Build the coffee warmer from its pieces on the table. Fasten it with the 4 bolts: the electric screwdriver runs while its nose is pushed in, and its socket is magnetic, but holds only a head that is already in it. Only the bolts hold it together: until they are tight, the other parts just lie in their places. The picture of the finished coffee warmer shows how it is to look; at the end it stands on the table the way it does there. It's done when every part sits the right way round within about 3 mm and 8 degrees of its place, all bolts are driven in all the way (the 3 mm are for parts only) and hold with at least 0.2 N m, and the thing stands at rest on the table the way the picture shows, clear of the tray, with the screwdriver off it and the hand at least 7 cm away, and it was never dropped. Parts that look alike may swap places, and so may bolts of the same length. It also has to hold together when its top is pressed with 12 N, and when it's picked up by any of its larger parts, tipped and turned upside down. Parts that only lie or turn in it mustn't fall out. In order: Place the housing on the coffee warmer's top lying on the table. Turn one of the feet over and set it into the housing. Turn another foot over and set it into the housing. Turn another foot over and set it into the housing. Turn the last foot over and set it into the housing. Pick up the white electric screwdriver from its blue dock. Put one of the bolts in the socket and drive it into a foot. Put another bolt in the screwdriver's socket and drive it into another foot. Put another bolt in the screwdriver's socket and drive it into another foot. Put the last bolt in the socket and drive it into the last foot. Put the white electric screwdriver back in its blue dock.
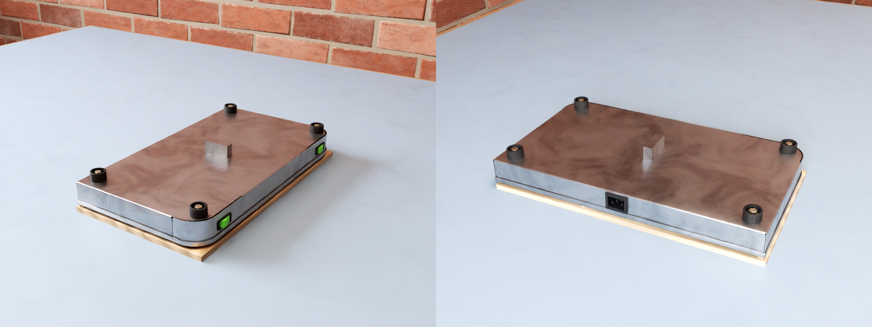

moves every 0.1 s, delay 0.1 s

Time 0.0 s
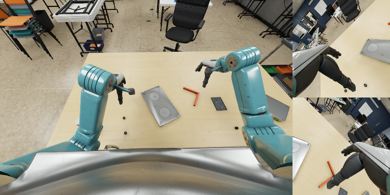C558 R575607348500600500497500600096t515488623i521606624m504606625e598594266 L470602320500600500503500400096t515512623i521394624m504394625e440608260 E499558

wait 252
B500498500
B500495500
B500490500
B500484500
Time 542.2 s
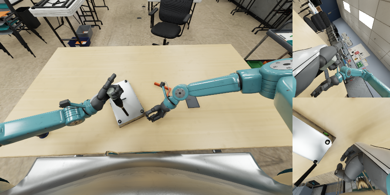C557 R498626299409523464527596491004t518533606i518560608m507544574e596553301 L479580305594474479476492403000t566406580i521461575m505463573e377568252 E499558

R472499487492510494500 L495505475507505512500
R479499490494508495500 L497508481506504509500
R486499493495505496500 L498510488504503506500
R492500497497503498500 L499510494502502503500
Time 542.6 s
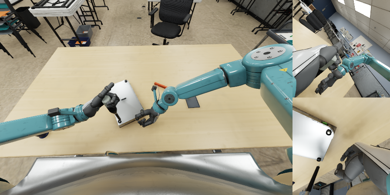C558 R488629291407527476533592477004t518533606i518560608m507544574e584551303 L477587293595490470469497405000t566405580i521461575m505463573e372563247 E499558

L500508498
R500500500 L501505499501501501500
hold
L500499500
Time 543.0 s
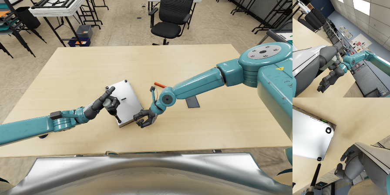C558 R487629291407528477533591474004t518533606i518560608m507544574e581550304 L477590291595492468468497405000t566405580i521461575m505463573e372564247 E499558

hold
hold
hold
hold
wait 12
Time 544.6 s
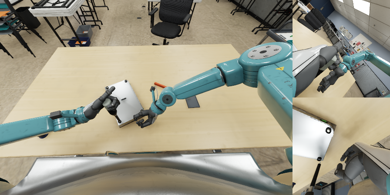C558 R487629291407528477533591474004t518533606i518560608m507544574e581550304 L477590292594492468468497405000t566405580i521461575m505463573e372564248 E499558

hold
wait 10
Li501499493
hold
hold
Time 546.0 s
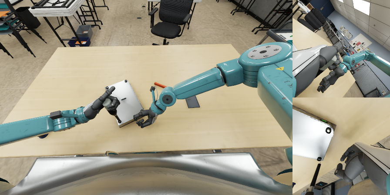C558 R487629291407528477533591474004t518533606i518560608m507544574e581550304 L477590292594492468468497405000t566405580i522461575m505463573e372564248 E499558

hold
hold
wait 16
L499500500
L498501501
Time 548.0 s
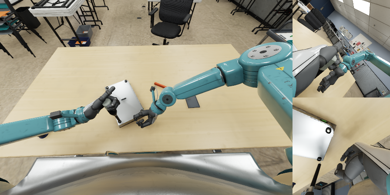C558 R487629291407528477533591474004t518533606i518560608m507544574e581550304 L477590292594492468468498405000t566405580i522461575m505463573e372564248 E499558

L497502502
L497502503
L497503503
L498503502
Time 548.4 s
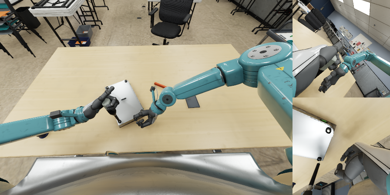C558 R487629291407528477533591474004t518533606i518560608m507544574e581550304 L476591293594492468468497405000t566405580i522461575m505463573e372564248 E499558

L499503500
L500502500
L500502500
hold
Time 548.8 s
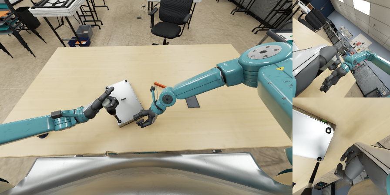C558 R487629291407528477533591474004t518533606i518560608m507544574e581550304 L475592293594492468468498405000t566405580i522461575m505463573e372564248 E499558

hold
L500499500
hold
hold
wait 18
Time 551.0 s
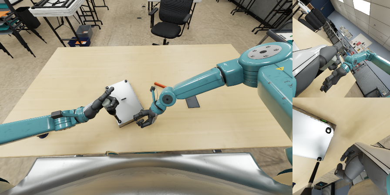C558 R487629291407528477533591474004t518533606i518560608m507544574e581550304 L475592293594492468468497405000t566405580i522461575m505463573e372564248 E499558

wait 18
L500500500
L501501501
hold
L500501500
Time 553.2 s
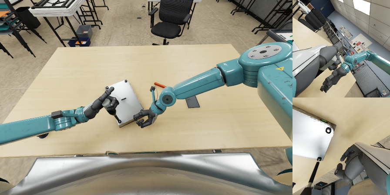C558 R487629291407528477533591474004t518533606i518560608m507544574e581550304 L475592293594492468468498405000t566405580i522461575m505463573e372564248 E499558

hold
hold
L500500500
hold
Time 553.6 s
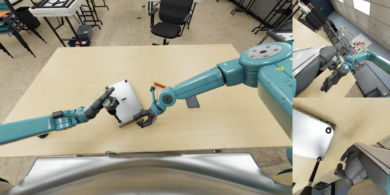C558 R487629291407528477533591474004t518533606i518560608m507544574e581550304 L475593293594492468468498405000t566405580i522461575m505463573e372565248 E499558

L500501500
hold
hold
L500500500
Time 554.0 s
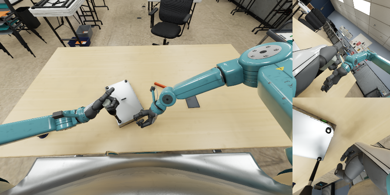C558 R487629291407528477533591474004t518533606i518560608m507544574e581550304 L475593293594492468468497405000t566405580i522461575m505463573e372565248 E499558

hold
L501500501
L501500501
L501501501
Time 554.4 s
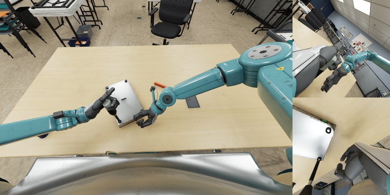C558 R487629291407528477533591474004t518533606i518560608m507544574e581550304 L475593293594492468468497405000t566405580i522461575m505463573e373565248 E499558

hold
L501501500
hold
L500500500
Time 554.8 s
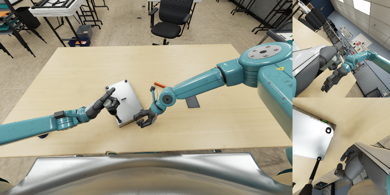C558 R487629291407528477533591474004t518533606i518560608m507544574e581550304 L476594293594492468468498405000t566405580i522461575m505463573e373565249 E499558

L500500500
hold
hold
L500501500
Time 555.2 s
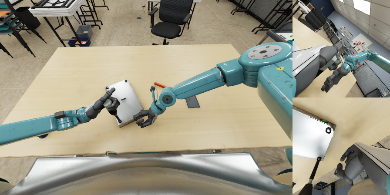C558 R487629291407528477533591474004t518533606i518560608m507544574e581550304 L476594294594492468468497405000t566405580i522461575m505463573e373566249 E499558

hold
L500502500
L500502500
L500502500
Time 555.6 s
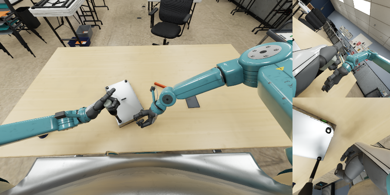C558 R487629291407528477533591474004t518533606i518560608m507544574e581550304 L476595294594492468468497405000t566405580i522461575m505463573e373566249 E499558

Lm500498493
hold
L500500500
hold
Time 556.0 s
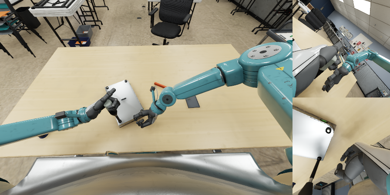C557 R486626293407528475534591475004t518533606i518560608m507544574e581547308 L475592296595493470470497405000t566405580i522461575m505464573e373563249 E499558

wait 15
L499502500
L499504500
L500504500
L500504500
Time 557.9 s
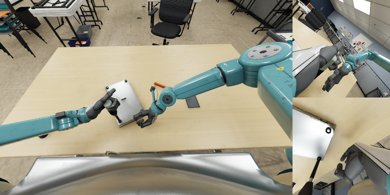C557 R486626293407528475534591475004t518533606i518560608m507544574e581547308 L475592296595493470470498405000t566405580i522461575m505464573e373563249 E499558

hold
L500504500
L500504500
L499504500
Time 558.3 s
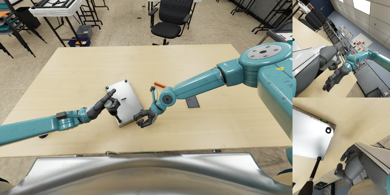C557 R486626293407528475534591475004t518533606i518560608m507544574e581547308 L475593296595493470469498405000t566405580i522461575m505464573e374563249 E499558

L499504500
L499505500
hold
hold
